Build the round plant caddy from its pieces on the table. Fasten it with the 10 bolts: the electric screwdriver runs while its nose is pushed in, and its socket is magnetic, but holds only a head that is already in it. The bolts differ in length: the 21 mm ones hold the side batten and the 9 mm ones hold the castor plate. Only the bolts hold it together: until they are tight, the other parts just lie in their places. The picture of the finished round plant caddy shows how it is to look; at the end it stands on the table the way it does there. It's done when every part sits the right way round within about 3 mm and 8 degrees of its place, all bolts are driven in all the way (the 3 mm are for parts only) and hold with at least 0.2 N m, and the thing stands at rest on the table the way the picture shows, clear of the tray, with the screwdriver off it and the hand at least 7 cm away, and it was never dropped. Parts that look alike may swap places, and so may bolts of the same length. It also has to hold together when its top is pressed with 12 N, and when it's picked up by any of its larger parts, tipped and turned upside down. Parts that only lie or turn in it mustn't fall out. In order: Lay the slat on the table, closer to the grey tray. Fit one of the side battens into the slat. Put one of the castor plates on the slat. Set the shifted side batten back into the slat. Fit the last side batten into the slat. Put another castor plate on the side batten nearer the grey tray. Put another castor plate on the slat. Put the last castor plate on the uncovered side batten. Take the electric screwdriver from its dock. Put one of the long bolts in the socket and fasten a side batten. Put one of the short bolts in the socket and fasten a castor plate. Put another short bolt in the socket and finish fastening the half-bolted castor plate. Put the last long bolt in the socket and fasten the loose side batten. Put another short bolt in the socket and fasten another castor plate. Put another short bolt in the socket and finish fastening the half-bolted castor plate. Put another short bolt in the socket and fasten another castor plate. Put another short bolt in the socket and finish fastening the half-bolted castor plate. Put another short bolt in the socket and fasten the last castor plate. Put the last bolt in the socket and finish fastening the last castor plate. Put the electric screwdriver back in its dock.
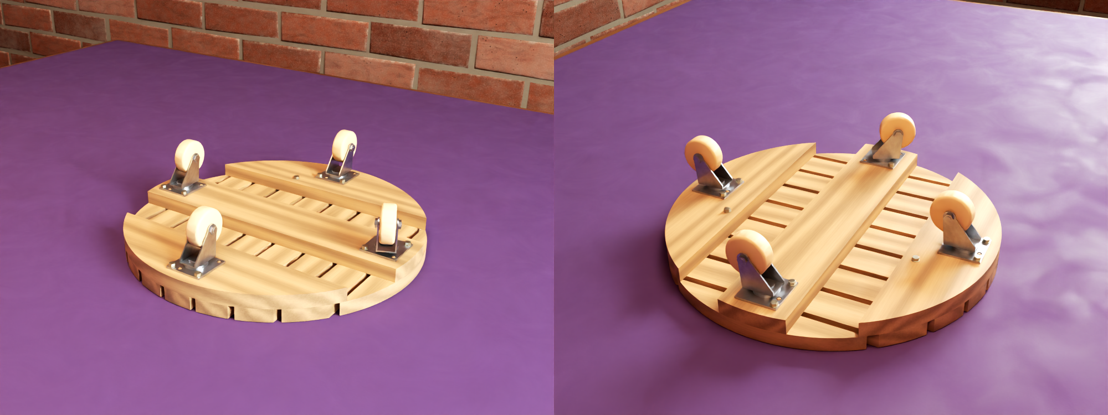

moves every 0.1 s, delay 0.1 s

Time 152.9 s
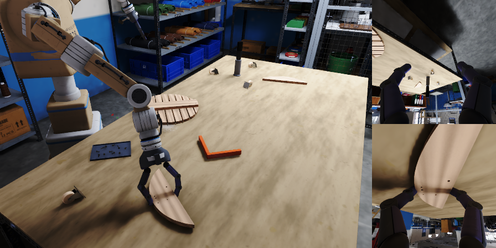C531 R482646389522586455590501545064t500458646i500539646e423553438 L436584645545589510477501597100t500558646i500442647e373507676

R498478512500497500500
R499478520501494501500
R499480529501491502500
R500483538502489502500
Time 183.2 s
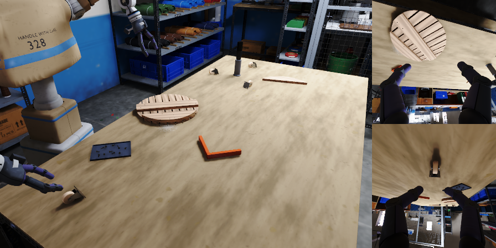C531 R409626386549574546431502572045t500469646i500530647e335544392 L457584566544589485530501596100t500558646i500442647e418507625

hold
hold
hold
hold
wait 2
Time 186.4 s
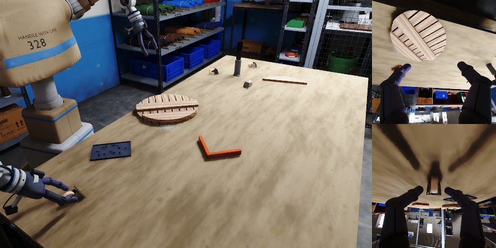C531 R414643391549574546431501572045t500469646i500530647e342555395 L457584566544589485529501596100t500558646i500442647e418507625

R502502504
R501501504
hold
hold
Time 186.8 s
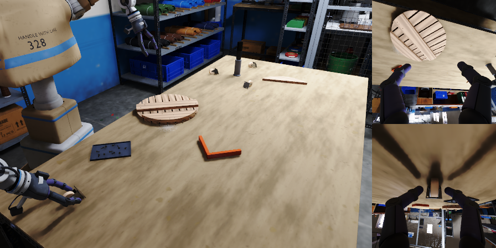C531 R415645392549574545431501573045t500469646i500530647e343557396 L457584566544589485529501596100t500558646i500442647e418507625

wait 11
Rt500505500i500495500
hold
Rt500505500i500495500
Rt500505500i500495500
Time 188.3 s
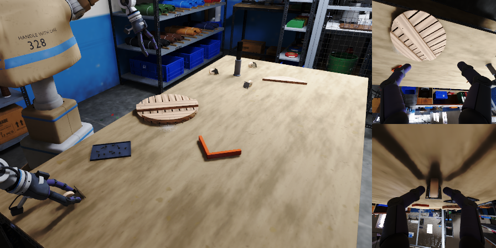C531 R415645392549574545431501573036t500473646i500526647e343557396 L457584566544589485529501596100t500558646i500442647e418507625

Rt500505500i500495500
Rt500505500i500495500
Rt500505500i500495500
Rt500505500i500495500
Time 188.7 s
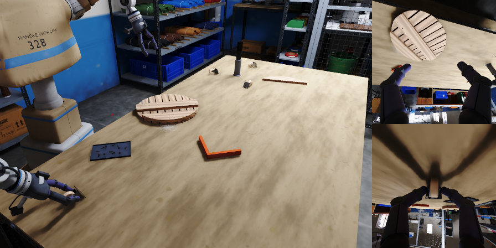C531 R415645392549574545431501573025t500479646i500521647e343557396 L457584566544589485529501596100t500558646i500442647e418507625

Rt500505500i500495500
Rt500505500i500495500
Rt500501500i500499500
Rt500512495i500482493
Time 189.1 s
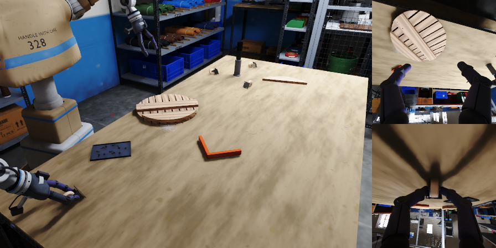C531 R416645392549574545431501573017t500483647i500517647e343557396 L457584566544589485529501596100t500558646i500442647e418507625

Rt500524487i500465480
Rt500533479i500454467
Rt500532480
Rt500532481
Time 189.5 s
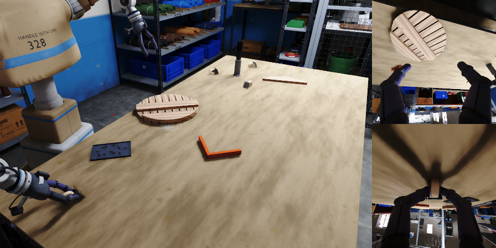C531 R415646392549574545431501573013t500486645i500515646e343557396 L457584566544589485529501596100t500558646i500442647e418507625

hold
hold
hold
Rt500531482
hold
hold
hold
hold
hold
hold
hold
hold
hold
hold
hold
hold
Ri500454467
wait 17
Rt500530482
hold
hold
hold
hold
hold
hold
hold
Ri500454466
hold
hold
hold
hold
hold
hold
hold
Rt500530483
hold
hold
hold
hold
hold
R500496501
R499493501
R499489501
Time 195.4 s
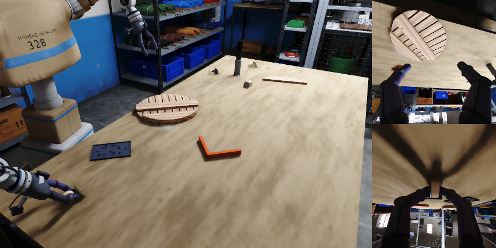C531 R416645392549574545431501573013t500486645i500515646e343557396 L457584566544589485529501596100t500558646i500442647e418507625

R500484500498500500500
R504481500495499499500
R509479500491498498500
R513480499484497498500
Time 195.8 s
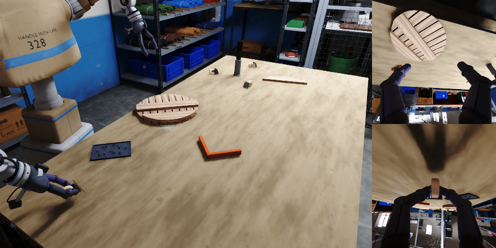C531 R417639392550576542431506572013t500486645i500515646e341552394 L457584566544589485529501596100t500558646i500442647e418507625

R519484499477496498500
R523490498472496498500
R525496497468495498500
R526499497465494500500e522498508
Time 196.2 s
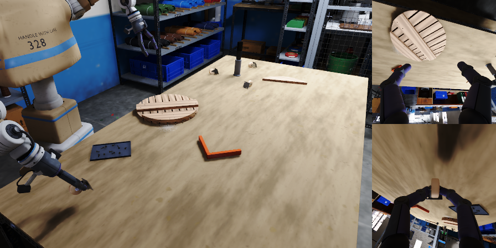C531 R426634390551584516427533560013t500486645i500515646e342544393 L457584566544589485529501596100t500558646i500442647e418507625

R523500497464493503500
R519500497463493505500
R516498498464494507500e538505520
R513497500465495509500
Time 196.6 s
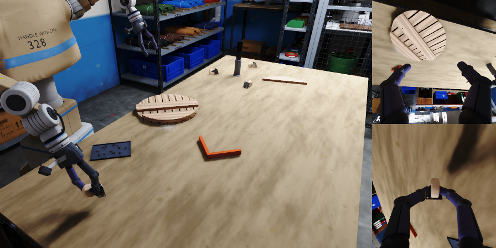C531 R436635386548584475420554528012t500486645i500515646e353542398 L457584566544589485529501596100t500558646i500442647e418507625

R512496501465495512500
R511494503466496514500
R508493507467498516500e548523552
R504495511467499519500
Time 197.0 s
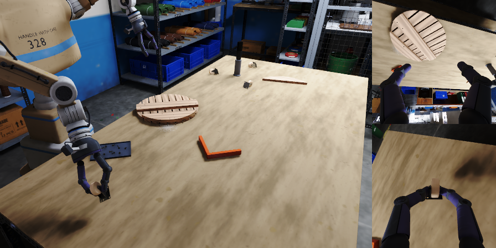C531 R441633385537569439410544495012t500486645i500515646e371545411 L457584566544589485529501596100t500558646i500442647e418507625

R502497514469501520500
R502497515473502518500
R500499516477502516500e513547574
R499500514483502512500i500454466e500543562
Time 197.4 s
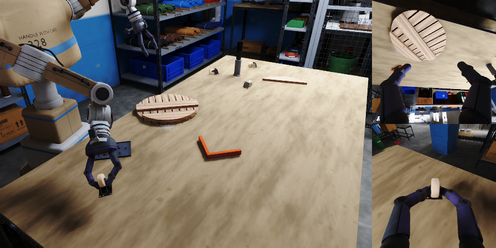C531 R442631389522545413402513482012t500486645i500515646e386559439 L457584566544589485529501596100t500558646i500442647e418507625

R496501510489502508500
R492501504493502505500
hold
R495500500499500501500
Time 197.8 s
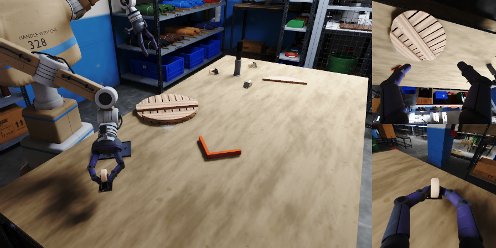C531 R442632392515533407401499484012t500486645i500515646e385572459 L457584567544589485529501596100t500558646i500442647e418507625

hold
hold
hold
B500501500
B500506500
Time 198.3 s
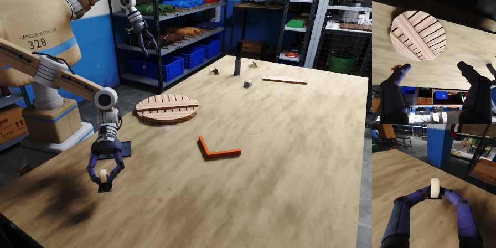C531 R441632392515533407401499484012t500486645i500515646e385573460 L457584567544589485529501596100t500558646i500442647e418507625

B501514500
B501522500
B502530500
R498496503 B502537500
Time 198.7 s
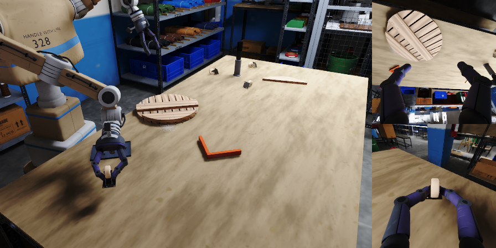C531 R444632398515533407401499484012t500486645i500515646e387573465 L459584573544589485529501596100t500558646i500442647e420507630

B502544500
Ri500454465 B503550500
B503556500
B503561500
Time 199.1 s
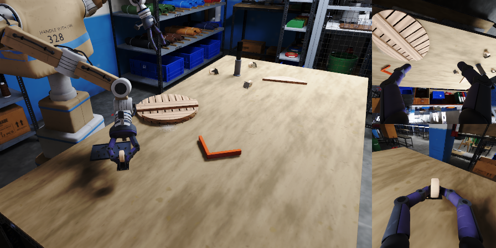C531 R450632418515533407401499484012t500486645i500515646e393573483 L466584592544589485529501596100t500558646i500442647e426507648

B504565500
B504567500
B504570500
B504570500
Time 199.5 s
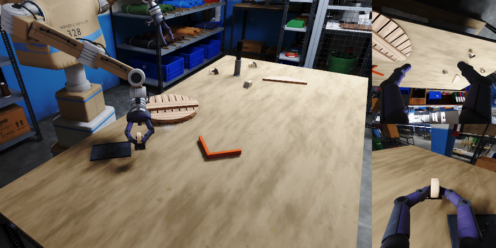C531 R460632445515533407401499484012t500486645i500515646e403573510 L476584620544589485530501596100t500558646i500442647e436507675

B503569500
B503568500
B504567501
B504564501
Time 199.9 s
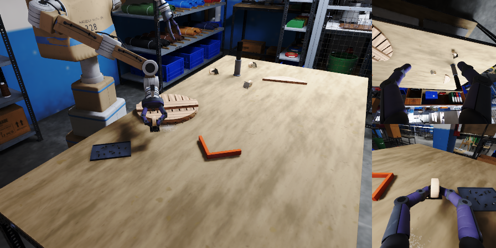C531 R470632474515533407401499484012t500486645i500515646e413573539 L485584649544589485530501596100t500558646i500442647e446507704

B503560500
B502554500
B502548500
B503541500
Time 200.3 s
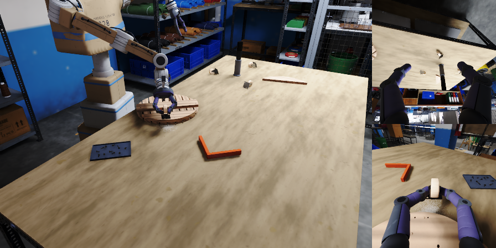C531 R479632498515533407401498484012t500486645i500515646e421573564 L494584673544589485529502596100t500558646i500442647e454507728

B502535500
B501527500
B501518500
B501511500
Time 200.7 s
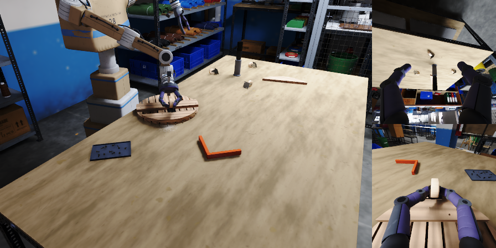C531 R483632511515533407401498484012t500486645i500515646e426573578 L499584686544589485529502596100t500558646i500442647e459507743

hold
hold
hold
hold
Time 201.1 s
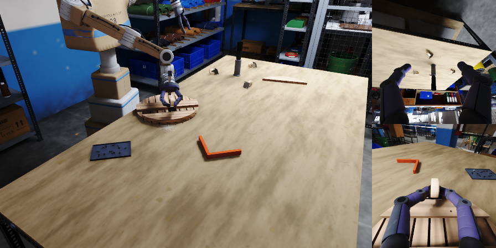C531 R484632512515533407401499484012t500486645i500515646e428573581 L499584687544589485529501596100t500558646i500442647e460507745

hold
hold
hold
hold
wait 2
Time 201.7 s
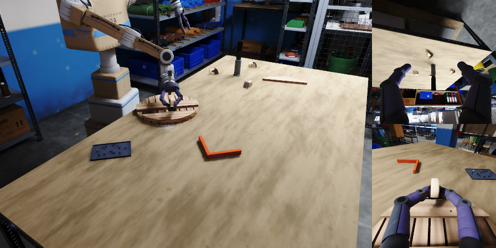C531 R484632513515533407401499484012t500486645i500515646e428573581 L499584687544589485529501596100t500558646i500442647e460507746

hold
Rt500529484
R495497499
R494498498e500499493
R494501497
R494503497500501500500e498502495
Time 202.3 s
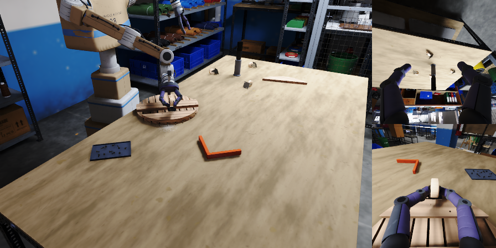C531 R483632512515533407401499484012t500486645i500515646e428573579 L499584687544589485529501596100t500558646i500442647e460507746

R495505498
R495507497
R496508498e497506496
R496507499
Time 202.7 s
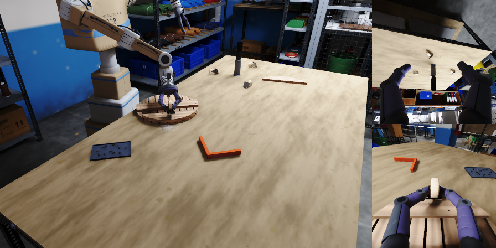C531 R482635511514533407401498485012t500486645i500515646e427574578 L499584687544589485529501596100t500558646i500442647e460507746

R497505499
R498502500e498502496
hold
hold
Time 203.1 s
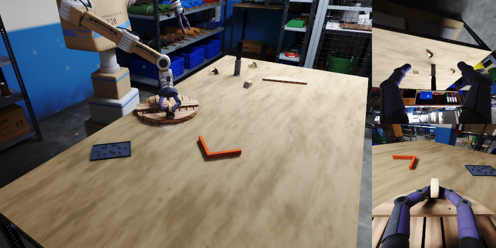C531 R482638511514533407401498485012t500486645i500515646e426576577 L499584687544589485529501596100t500558646i500442647e460507746

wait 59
Ri500454465
hold
hold
hold
hold
hold
hold
hold
hold
hold
hold
hold
hold
hold
hold
hold
hold
hold
hold
hold
hold
hold
hold
hold
hold
hold
hold
hold
hold
hold
hold
hold
hold
hold
hold
hold
hold
hold
hold
hold
hold
hold
hold
hold
hold
hold
hold
R497498500500500499500
R497499501500499499500e499500493
R497501501500498499500
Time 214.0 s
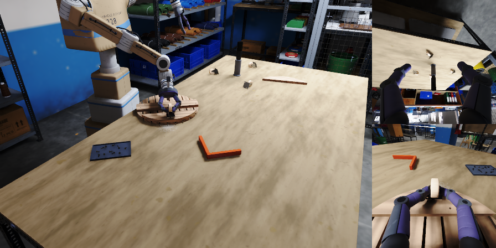C531 R482638511514533407401499484012t500486645i500515646e426576576 L499584687544589485529501596100t500558646i500442647e460507746

R498501500500497499500i500454464
R497501500
hold
R498500501
